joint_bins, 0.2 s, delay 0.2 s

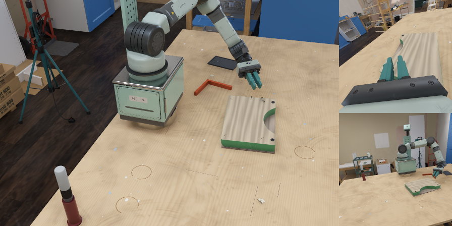R joints -78 76 -32 93 -36 59 -32, 400 196 869, 53 -79 -31, -84 -54 -5, 15. Camera 557 -1236 1749, -30 76 -58, 94 34 -5

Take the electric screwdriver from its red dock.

133 113 126 154 141 115 143 55
